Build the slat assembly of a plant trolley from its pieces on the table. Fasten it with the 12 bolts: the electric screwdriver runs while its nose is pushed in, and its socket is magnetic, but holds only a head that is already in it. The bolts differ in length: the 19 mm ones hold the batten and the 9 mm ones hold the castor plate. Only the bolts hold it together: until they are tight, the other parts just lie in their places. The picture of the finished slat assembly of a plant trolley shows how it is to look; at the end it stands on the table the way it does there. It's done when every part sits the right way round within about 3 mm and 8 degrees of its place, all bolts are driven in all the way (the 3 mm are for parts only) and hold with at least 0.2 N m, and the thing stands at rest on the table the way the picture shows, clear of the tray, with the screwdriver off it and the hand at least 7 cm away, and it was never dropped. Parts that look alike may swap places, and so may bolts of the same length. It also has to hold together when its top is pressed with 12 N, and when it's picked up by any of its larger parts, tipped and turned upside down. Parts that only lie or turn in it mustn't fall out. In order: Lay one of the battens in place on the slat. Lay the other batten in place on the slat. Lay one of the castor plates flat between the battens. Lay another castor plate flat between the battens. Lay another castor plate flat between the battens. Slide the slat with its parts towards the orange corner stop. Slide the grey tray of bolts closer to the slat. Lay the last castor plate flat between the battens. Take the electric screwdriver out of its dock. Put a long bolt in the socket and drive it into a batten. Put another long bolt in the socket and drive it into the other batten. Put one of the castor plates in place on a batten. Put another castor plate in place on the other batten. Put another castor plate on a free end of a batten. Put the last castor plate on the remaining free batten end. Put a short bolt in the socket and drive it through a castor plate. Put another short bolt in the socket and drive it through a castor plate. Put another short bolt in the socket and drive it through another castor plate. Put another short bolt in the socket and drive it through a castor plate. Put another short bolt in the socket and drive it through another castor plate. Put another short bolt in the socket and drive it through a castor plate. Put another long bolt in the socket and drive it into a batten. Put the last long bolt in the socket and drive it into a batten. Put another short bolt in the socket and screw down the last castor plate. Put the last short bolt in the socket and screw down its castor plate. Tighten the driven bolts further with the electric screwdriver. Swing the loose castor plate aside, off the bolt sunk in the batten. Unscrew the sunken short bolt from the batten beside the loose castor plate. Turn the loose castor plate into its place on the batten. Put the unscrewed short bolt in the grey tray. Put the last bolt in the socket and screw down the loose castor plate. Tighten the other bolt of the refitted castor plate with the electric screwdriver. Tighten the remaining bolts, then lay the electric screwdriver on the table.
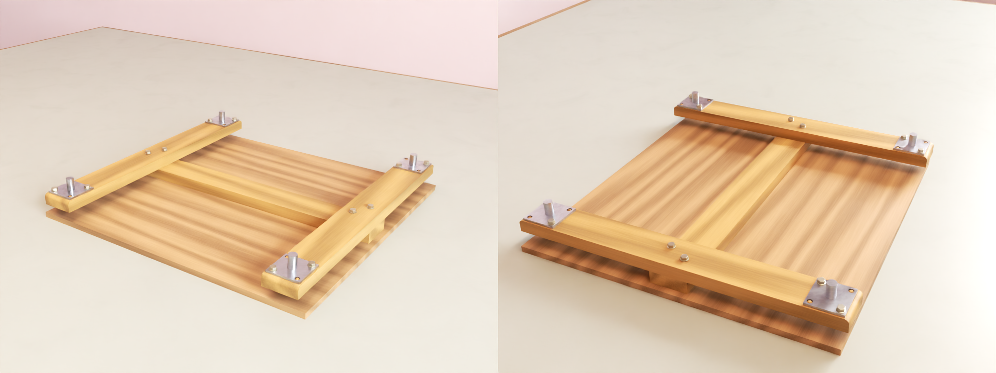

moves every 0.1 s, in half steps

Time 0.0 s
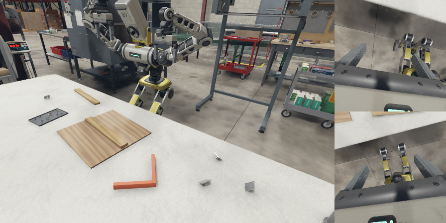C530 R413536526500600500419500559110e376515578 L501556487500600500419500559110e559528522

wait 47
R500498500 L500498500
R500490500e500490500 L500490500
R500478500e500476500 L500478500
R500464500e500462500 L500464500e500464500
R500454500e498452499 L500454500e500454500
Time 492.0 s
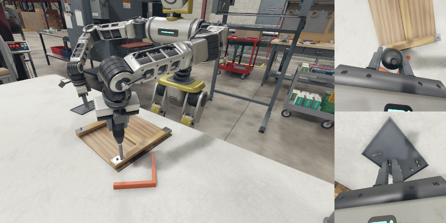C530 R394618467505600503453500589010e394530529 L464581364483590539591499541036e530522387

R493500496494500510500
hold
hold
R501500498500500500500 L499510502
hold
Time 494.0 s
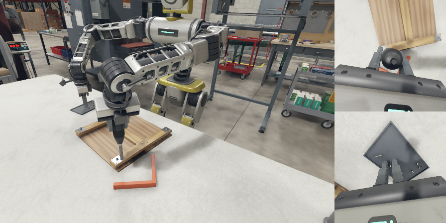C530 R393618467500600500454500589010e394530530 L464582364483590540591500541036e530523387

L500512500
hold
hold
hold
L497510501
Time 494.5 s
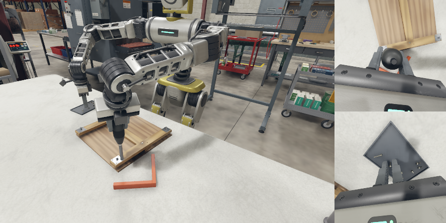C530 R393618467500600500454500589010e394530530 L464582364483590540591500541036e530523387

hold
hold
hold
hold
hold
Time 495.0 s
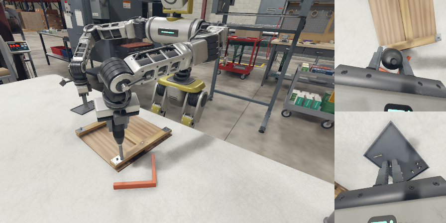C530 R393618467500600500454500589010e394530530 L464582364483590539591499541036e529523387

hold
hold
hold
hold
hold
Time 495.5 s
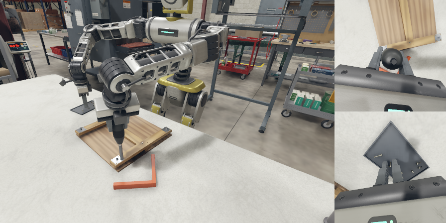C530 R393618467500600500454500589010e394530530 L464582364483590539591499541036e529523387

hold
hold
hold
hold
hold
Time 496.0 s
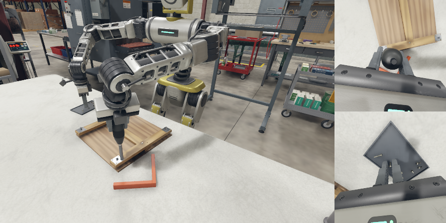C530 R393618467500600500454500589010e394530530 L464582364483590539591499541036e529523387

hold
hold
hold
hold
hold
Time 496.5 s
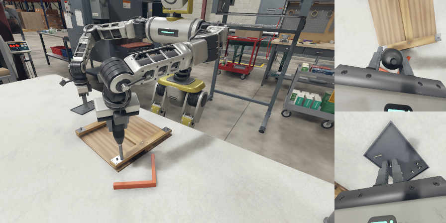C530 R393618467500600500454500589010e394530530 L464582364483590539591499541036e529523387

hold
hold
hold
hold
hold
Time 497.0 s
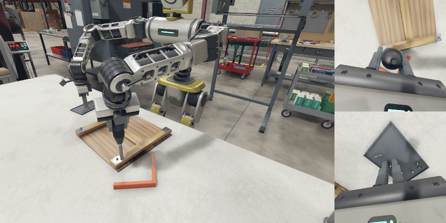C530 R393618467500600500454500589010e394530530 L464582364483590539591499541036e529523387

hold
hold
hold
hold
R500502500500506500500 L500508500
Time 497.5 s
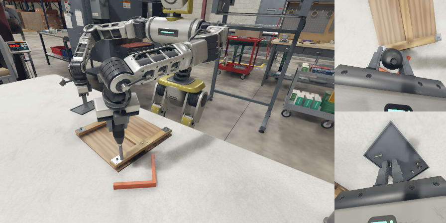C530 R393618467500600500454500589010e394530530 L464582364483590539591499541036e529523387

R499504502500516500500 L500500500
R499504502500526500500 L504496498501500506500
R500504500500530500500 L512496496503500514500
R500506500500524500500 L524500491507500523500
R500508500 L534500486512500531500
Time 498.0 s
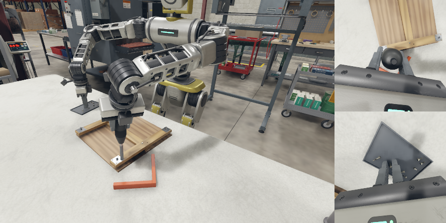C530 R393619467500600500472500596010e394531531 L467581363475587542591506541036e537524385

R498510499 L538504484514500534500
R500510500e498498492 L540506485513500536500
R500510500 L533506488509500531500e551522497
Re500500496 L521502492506500520500
R500504500 L510494495504500509500
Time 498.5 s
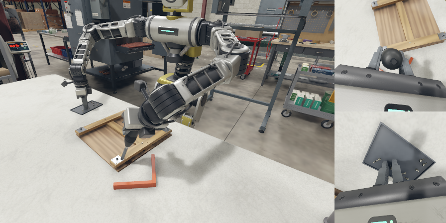C530 R393621466500600500473500596010e394530529 L476583360453573550587526542036e552530383

R501506503 L504488498
R500500500499502502490 L499476497
L497464498
R500502500500500500500 L497460505e508476495
L491456518500504500500
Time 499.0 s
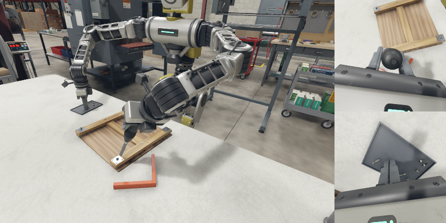C530 R393622467500600500474500596002e394531529 L476576360452571551586528543036e553528382

L482458536500506500500
L471462555498510499500
L463468571498512499500
L457468581500514500500e491480499
L456468583498514499500
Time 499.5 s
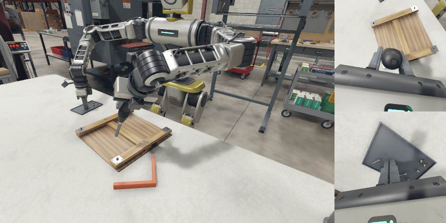C530 R393622467500600500474500596002e394532529 L468567375457572554590527534036e554523382

L456470583498514499500
L457470584498514499500
L457472584498514499500
L458474582498514499500e462480505
L458474580500514500500
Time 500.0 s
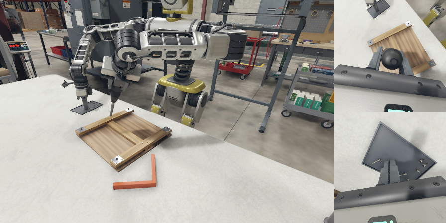C530 R393622467500600500474500596002e394531529 L457560398466574558594526521036e546519382

L458474575500514500500
L460478569498512499500
L465482556498510499500e458484511
L477486537
L486490519500504500500
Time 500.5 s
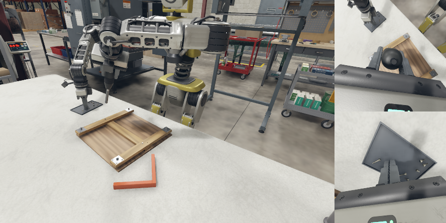C530 R393622466500600500474500596002e394531529 L448555414473575560596526512036e535515385

hold
hold
hold
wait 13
R500496500
R502490501
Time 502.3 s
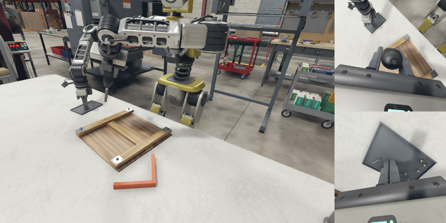C530 R393622467500600500474500596002e394531529 L447554415473575560596526511036e534515386

R503476499
R506464494499502497500
R513458482497508489500
R526460474495512481500
R538464462494518475500
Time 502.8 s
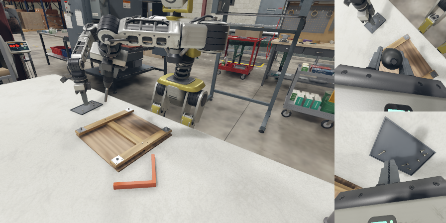C530 R396613463507600498479504598002e394528530 L447554415473575560596526511036e534515386

R546470453494522468500
R551474447494524464500
R554474447494524464500
R555476445495524462500e500508469
R555478445496522460500
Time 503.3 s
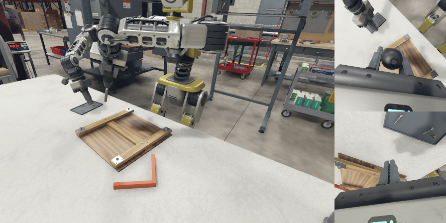C530 R409606450537592488503511599002e394530524 L447554415473575560596526511036e534515386

R554480444498522461500
R554484444500522462500
R552484443501520461500
R549482443504520460500
R548482445504518460500
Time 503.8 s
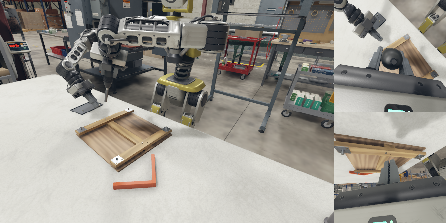C530 R423601434564574479525506597002e396537514 L447554415473575560596526511036e534515386

R548484445505518461500
R545484450506514464500e515524460
R541480457505512470500
R531478470503508480500
R520476482502504489500
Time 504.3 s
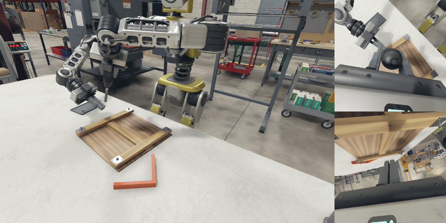C530 R433597423580554473536493593002e399543505 L447555415473575560596526511036e534515386

R511478490500502496500
R506482494
R503490499
hold
R500498500
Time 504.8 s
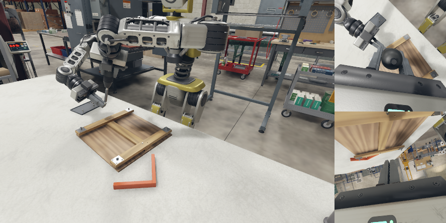C530 R436592421581552472537491592002e399542504 L447554415473575560596526511036e534515386

hold
hold
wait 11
L500500500
L496506500
L494510499
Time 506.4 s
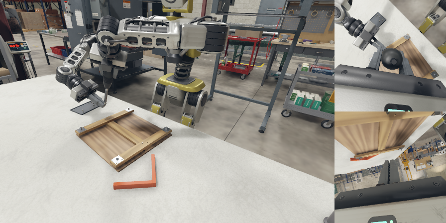C530 R436592421581552472537491592002e399542504 L446555415473575560596526511036e533515386

L496510500
L498506499502496501500
L498500499506488499500
L498498499508476495500
L499498502511462493500
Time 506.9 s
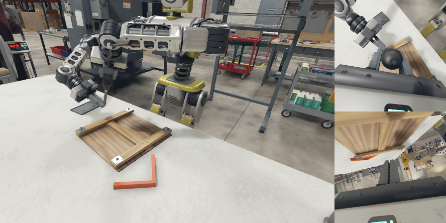C530 R435592421581552472537491592002e399542504 L445557415467574559594523524036e535516385

L499498502512454491500e537492490
L497498501515452491500
L496498500516450489500
L497500498516450489500e529480495
L498500496516450489500
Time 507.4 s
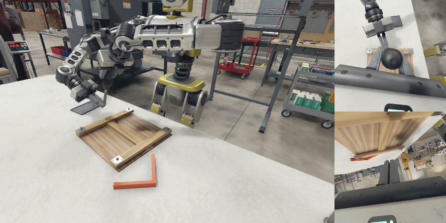C530 R436592421581552473537491592002e399541504 L445556414449570550575508566036e544514383

L499500497515450491500
L498502499514452490500
L498498499515452488500e510456506
L498498499516450489500
L498498499516450489500
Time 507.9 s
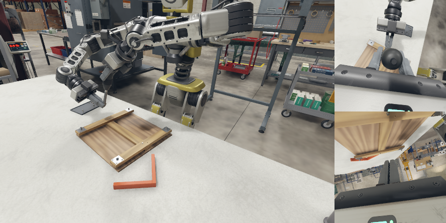C530 R435592421581552472537491592002e399542504 L444556414437570532538492592036e548504384

L498498499512464491500
L500502500504488498500
L500504500499506502500
hold
hold
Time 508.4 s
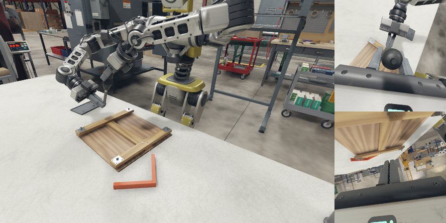C530 R435592421580553473537491592002e399542504 L444557414436570530531489594036e548500384

hold
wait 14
L499502502500496500500
L501502503503490499500e496480507
L502502501
L502502501499504502500
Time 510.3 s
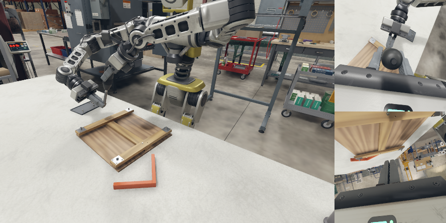C530 R436593421581553473537491592002e399542504 L444557414434570527527488596036e548498385

L502502501495520504500
R500498500 L500502504490536508500
L500502504486548510500
L498502503484550511500
L499502502484550511500e480538497
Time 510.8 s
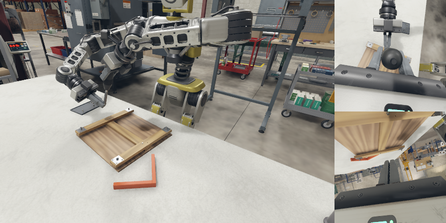C530 R435592421580553472537491592002e399542504 L445557414441569541556499583036e548509383

L499502502485550512500
L501502503485550512500
L502502504483550513500
L502502504483550513500e468514506
Re501498498 L502502501485550512500
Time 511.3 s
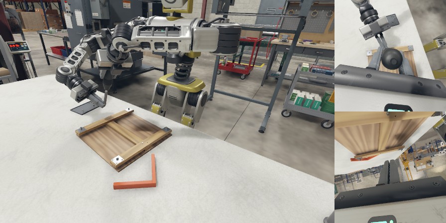C530 R435592421580553472537491592002e398542505 L445557415455571554584514552036e541516383

L502502501485550512500
L502500501483550513500
L502506501488538509500
L498502499495512504500
L498500499502494501500
